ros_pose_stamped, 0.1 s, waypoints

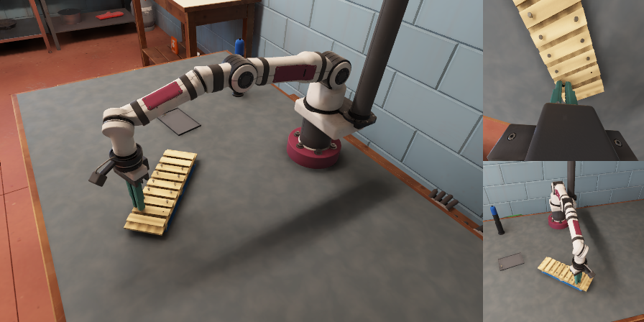R 573 -15 49, 0 0 -100, -34 94 0, 6. Camera 667 580 685, -42 -63 -66, -85 53 4
pose: {position: {x: 0.5727, y: -0.0149, z: 0.0486}, orientation: {x: 0.175, y: -0.985, z: 0.000, w: 0.001}}
gripper: {position: 0.0060}

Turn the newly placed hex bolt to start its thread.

pose: {position: {x: 0.5731, y: -0.0154, z: 0.0477}, orientation: {x: -0.038, y: -0.999, z: -0.001, w: 0.001}}
gripper: {position: 0.0000}
